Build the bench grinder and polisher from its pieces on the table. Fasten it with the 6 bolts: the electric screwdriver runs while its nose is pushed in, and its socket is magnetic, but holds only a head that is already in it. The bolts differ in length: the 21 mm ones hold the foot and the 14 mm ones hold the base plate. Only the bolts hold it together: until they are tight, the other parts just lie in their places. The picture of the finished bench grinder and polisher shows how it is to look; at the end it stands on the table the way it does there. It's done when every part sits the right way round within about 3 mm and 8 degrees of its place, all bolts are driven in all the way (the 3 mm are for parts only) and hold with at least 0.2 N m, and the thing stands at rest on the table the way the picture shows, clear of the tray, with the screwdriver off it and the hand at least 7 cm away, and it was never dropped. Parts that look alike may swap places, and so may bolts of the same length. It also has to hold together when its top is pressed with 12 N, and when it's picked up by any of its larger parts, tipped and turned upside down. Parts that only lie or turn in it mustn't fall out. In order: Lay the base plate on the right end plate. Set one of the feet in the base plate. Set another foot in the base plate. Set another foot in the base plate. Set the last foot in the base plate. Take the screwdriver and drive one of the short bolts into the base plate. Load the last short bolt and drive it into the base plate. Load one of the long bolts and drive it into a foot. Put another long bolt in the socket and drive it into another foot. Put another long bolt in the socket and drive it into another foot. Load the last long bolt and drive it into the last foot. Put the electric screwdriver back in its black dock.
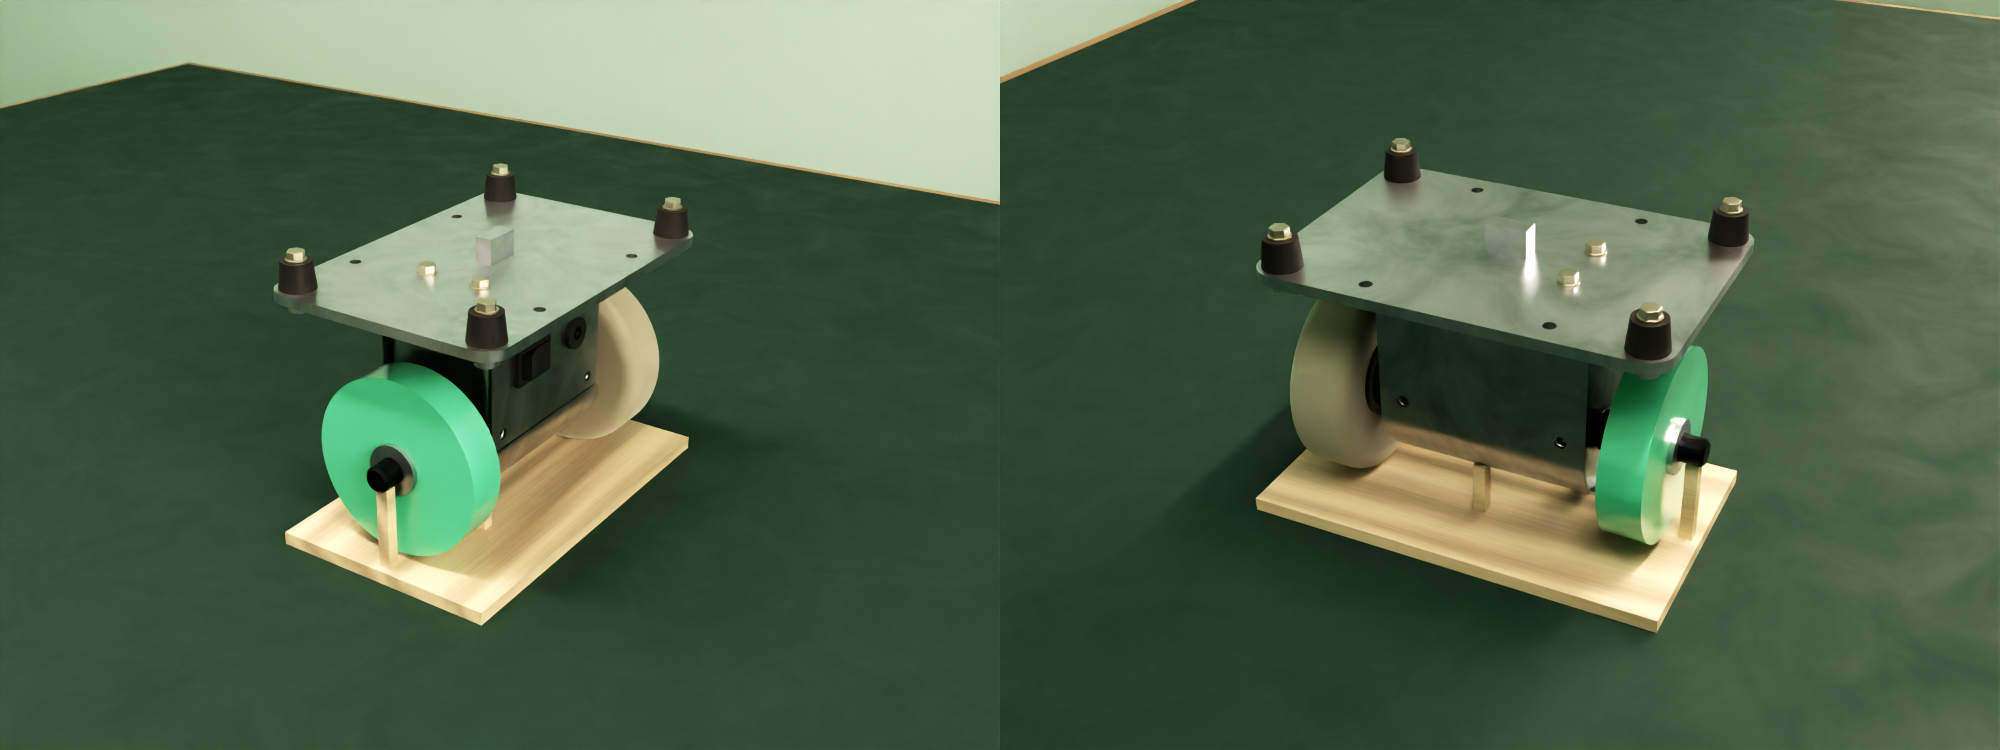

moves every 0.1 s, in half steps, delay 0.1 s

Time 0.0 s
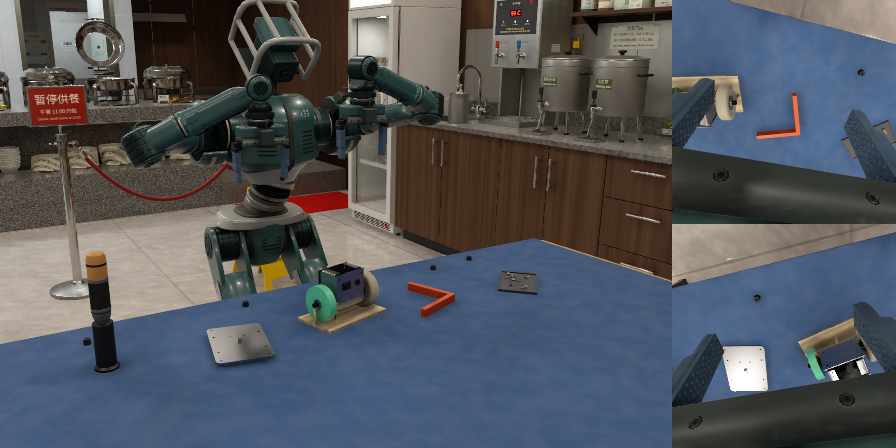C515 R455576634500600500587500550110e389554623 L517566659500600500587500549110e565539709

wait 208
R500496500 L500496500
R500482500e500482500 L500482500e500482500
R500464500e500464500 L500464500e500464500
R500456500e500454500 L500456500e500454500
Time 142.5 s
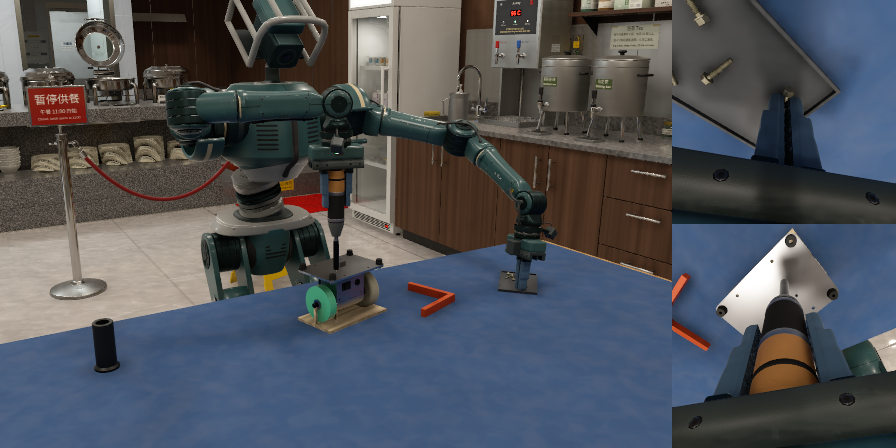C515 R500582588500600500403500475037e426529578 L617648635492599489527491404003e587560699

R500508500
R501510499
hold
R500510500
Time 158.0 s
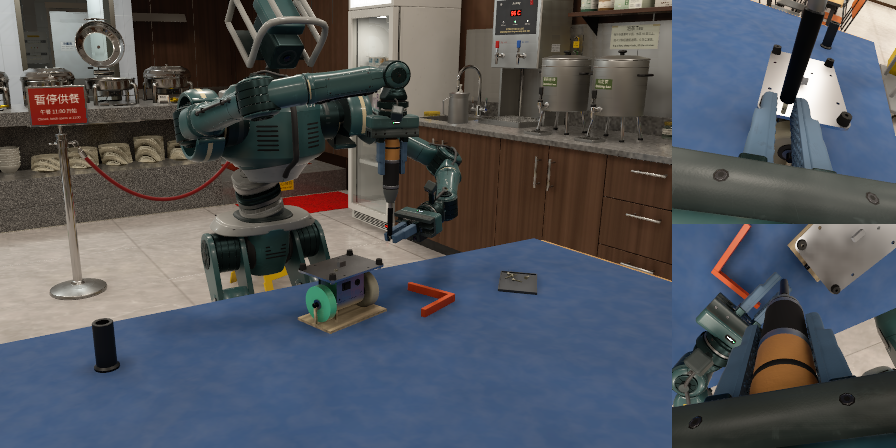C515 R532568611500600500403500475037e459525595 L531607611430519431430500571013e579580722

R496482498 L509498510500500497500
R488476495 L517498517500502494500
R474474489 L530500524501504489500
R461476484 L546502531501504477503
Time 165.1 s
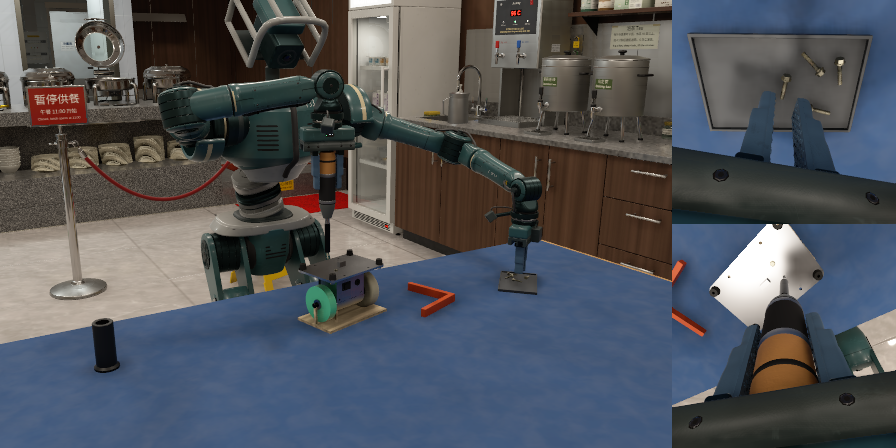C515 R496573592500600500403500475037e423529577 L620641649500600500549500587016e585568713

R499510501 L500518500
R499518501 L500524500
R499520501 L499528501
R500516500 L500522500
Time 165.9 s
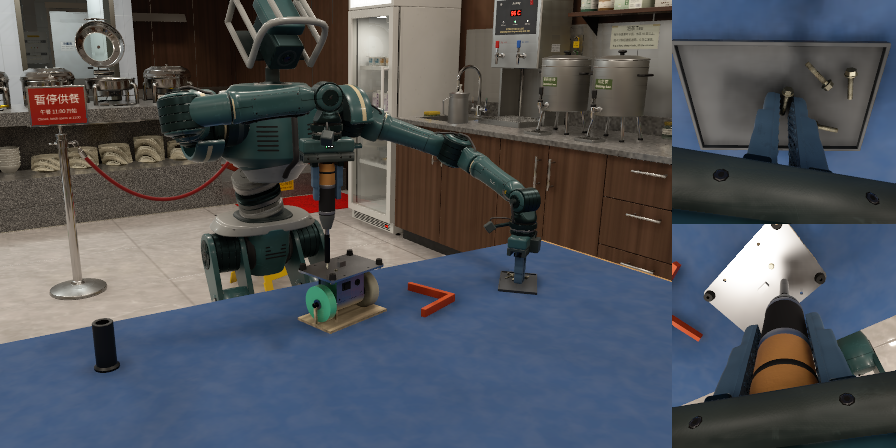C515 R495579593500600500403500475037e422532577 L620648648500600500549500587009e585570711

L501502501500500500497
hold
L500502500500500500497
hold
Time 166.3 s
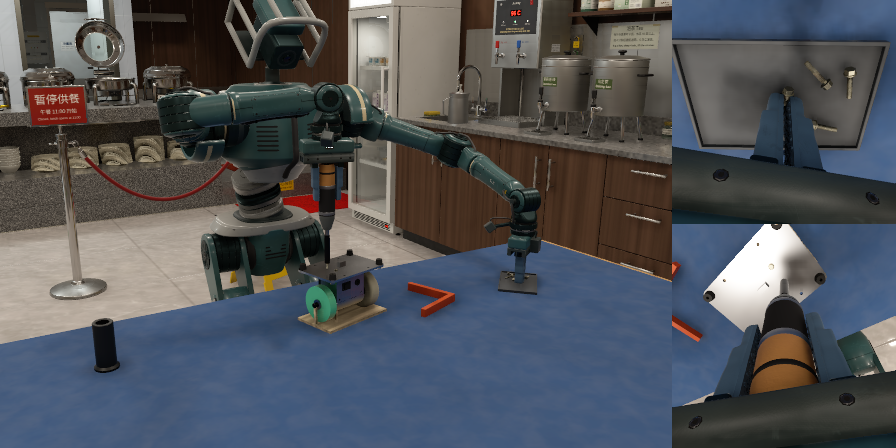C515 R495579593500600500403500475037e422532577 L620648649500600500549500587003e585570711

hold
L500502500499500501504
hold
hold
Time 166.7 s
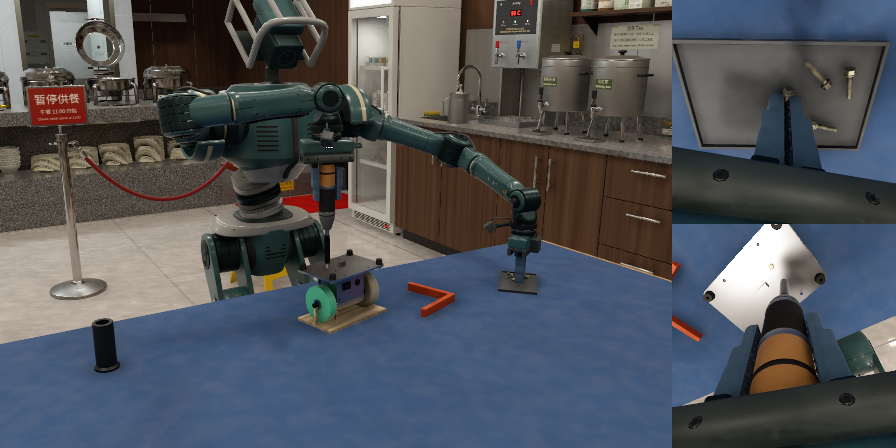C515 R495579593500600500403500475037e422532577 L620648649500600499549501587003e585570711

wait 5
R500502500
R500506500
R500510500
R500510500
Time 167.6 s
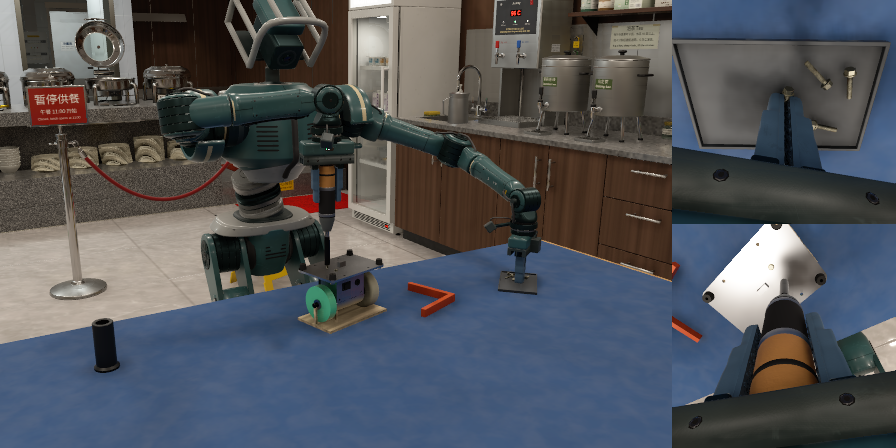C515 R495581593500600500403500475037e422532577 L620648649500600499549501587003e585570711

R500510500
R500512500
hold
hold
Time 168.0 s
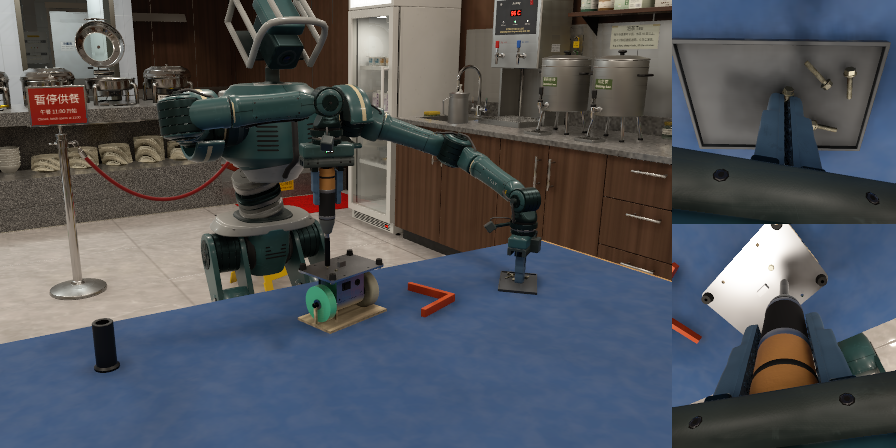C515 R495582593500600500403500475037e422533577 L620648649500600499549501587003e585570711

hold
R500508500
R500510500
hold
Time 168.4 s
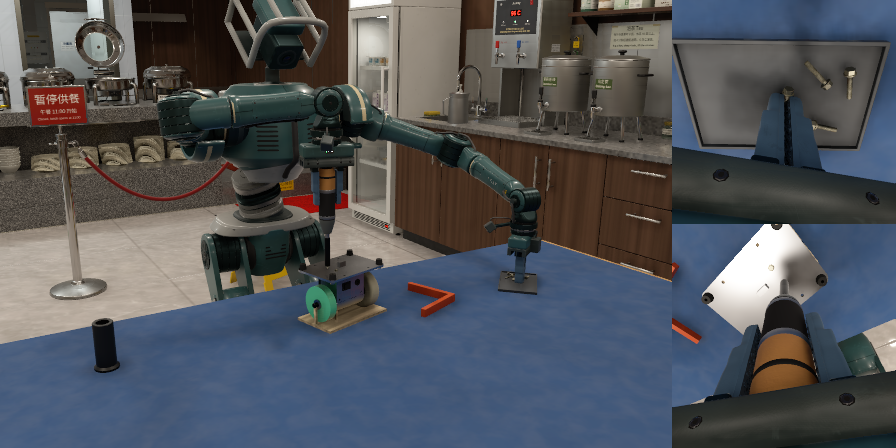C515 R495582593500600500403500475037e422533577 L620648649500600499549501587003e585570711

hold
hold
R500510500
hold
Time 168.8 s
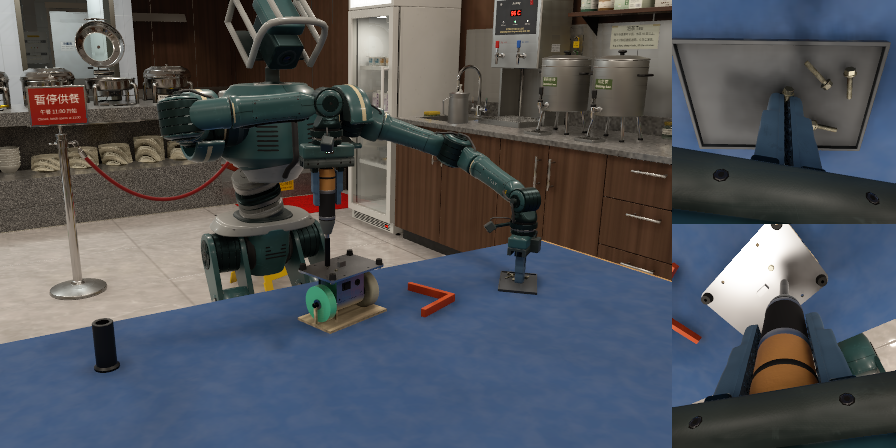C515 R495582593500600500403500475037e422533577 L620648649500600499549501587003e585570711

hold
hold
hold
hold
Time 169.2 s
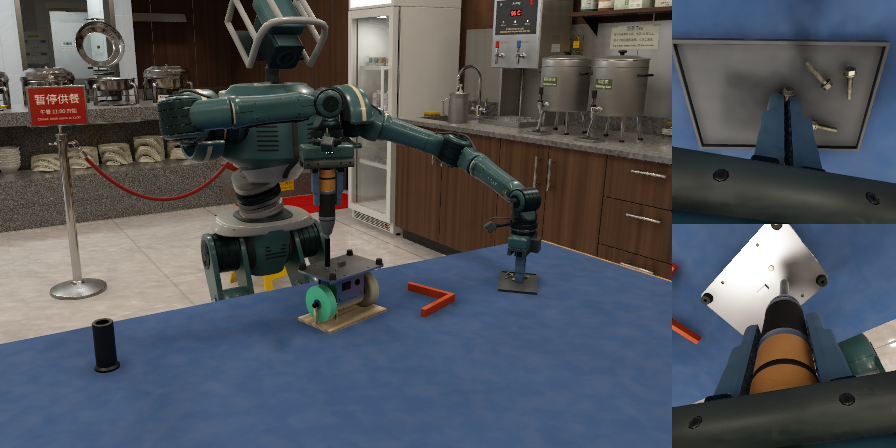C515 R495582593500600500403500475037e422533577 L620648649500600499549501587003e585570711

Re502528496
hold
R500510500
hold
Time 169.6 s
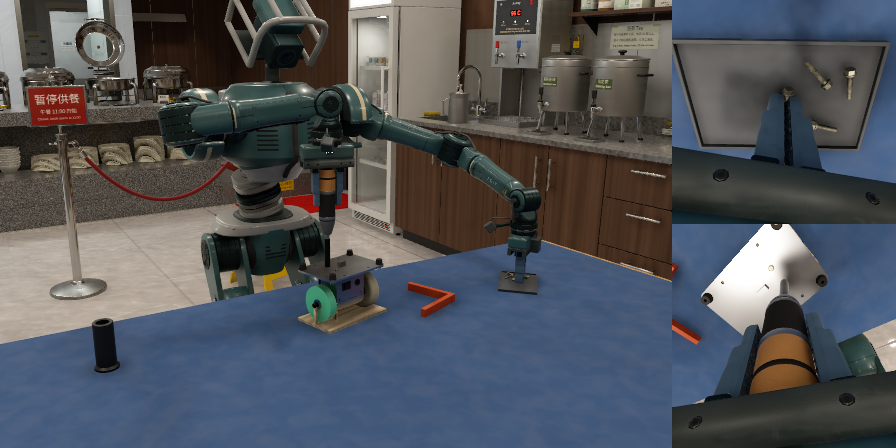C515 R495582593500600500403500475037e423536576 L620648649500600499549501587003e585570711

R500510500
hold
hold
hold
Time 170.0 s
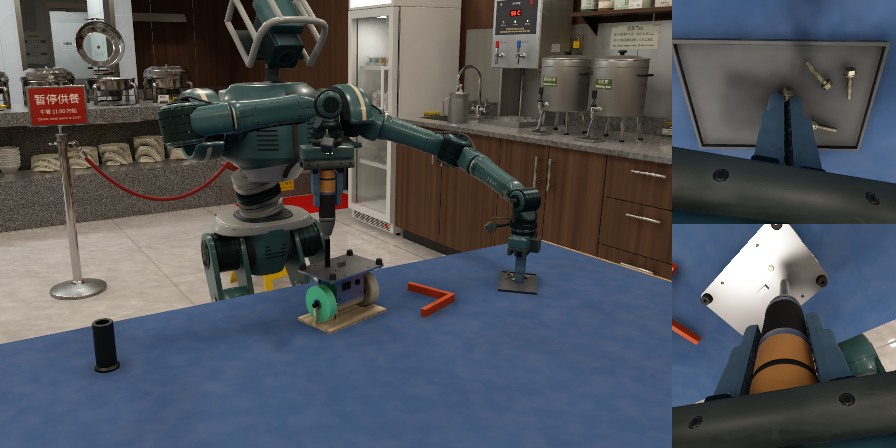C515 R495583593500600500403500475037e423536576 L620648649500600499549501587003e585570711

R500510500
hold
hold
R500510500
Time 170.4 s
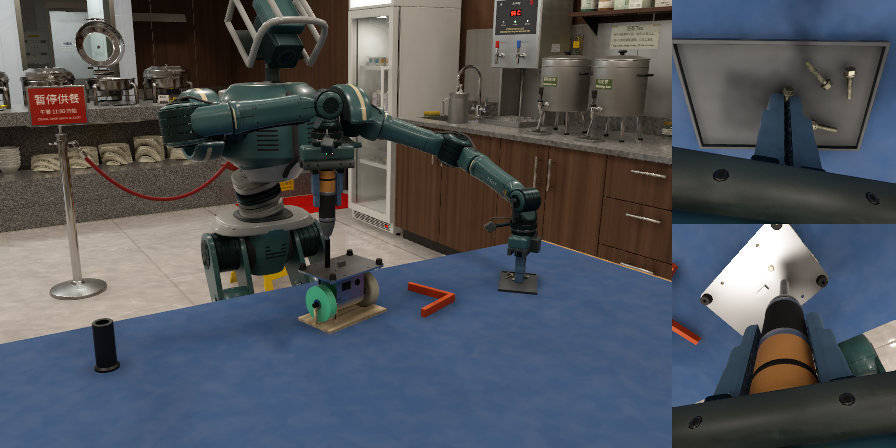C515 R495583593500600500403500475037e423537576 L620648649500600499549501587003e585570711

hold
hold
hold
R500510500
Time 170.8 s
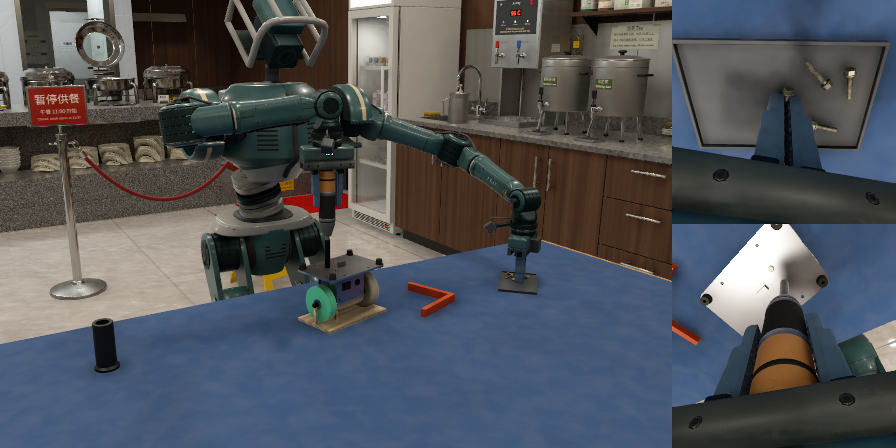C515 R495583593500600500403500475037e423537576 L620648649500600499549501587003e585570711

hold
R500510500
hold
hold
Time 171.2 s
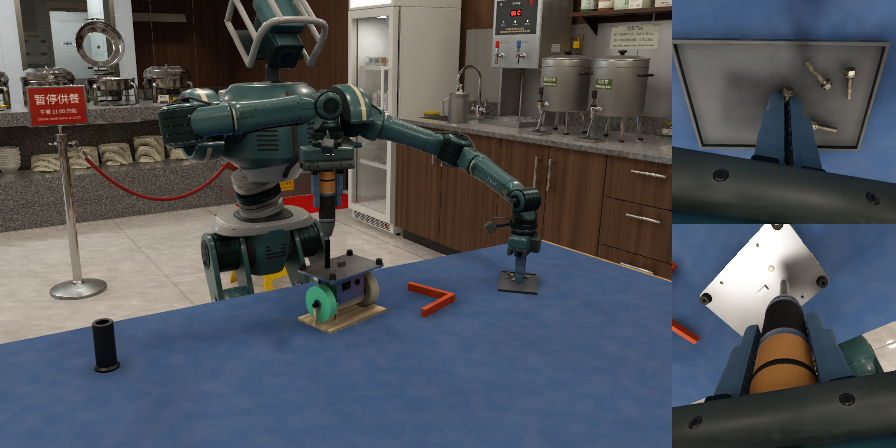C515 R495583593500600500403500474037e423537576 L620648649500600499549501587003e585570711

hold
R500510500
hold
hold
R500512500
hold
R500510500
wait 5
Re503536497
hold
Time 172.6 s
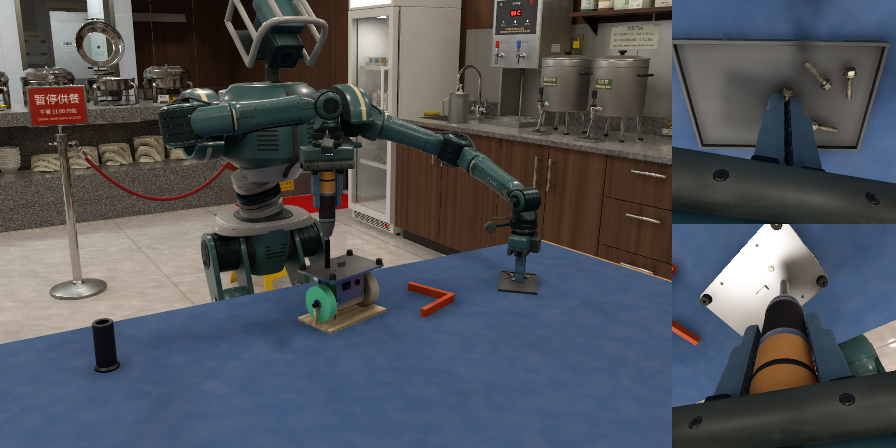C515 R495583593500600500403500475037e423537576 L620648649500600499549501587003e585570711

hold
hold
hold
hold
